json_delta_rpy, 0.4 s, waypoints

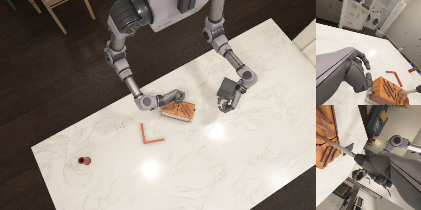R 353 -97 258, 80 55 -23, -58 81 -6, 0, tips 63 97 78, 21 34 78, 5 29 63, -10 29 60, -27 40 72. L 443 67 203, -36 -81 -46, -93 29 22, 1, tips 15 -35 109, 22 -58 110, 5 -44 74, -11 -40 66, -27 -38 59. Base. Camera 572 -395 1358, -25 14 -96, 51 86 0

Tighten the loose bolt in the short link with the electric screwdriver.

{"right": {"position": {"x": -0.6, "y": 0.5, "z": -4.8}, "rotation": {"roll": 0.1, "pitch": -0.1, "yaw": 0.0}, "thumb": {"thumb_x": 2.0, "thumb_y": -2.1, "thumb_z": 1.8}, "index": {"index_x": 0.1, "index_y": 0.0, "index_z": -4.4}, "middle": {"middle_x": 0.0, "middle_y": 1.4, "middle_z": -3.7}, "ring": {"ring_x": 0.0, "ring_y": 1.3, "ring_z": -3.4}, "little": {"little_x": -0.2, "little_y": 0.0, "little_z": -1.6}}, "left": {"position": {"x": -0.2, "y": 0.2, "z": 0.0}, "thumb": {"thumb_x": 0.0, "thumb_y": 0.2, "thumb_z": 0.1}, "index": {"index_x": -0.1, "index_y": 0.3, "index_z": 0.2}, "middle": {"middle_x": 0.0, "middle_y": -0.1, "middle_z": 0.3}, "ring": {"ring_x": -0.2, "ring_y": -0.3, "ring_z": -0.4}, "little": {"little_x": -0.3, "little_y": 0.1, "little_z": 0.1}}}
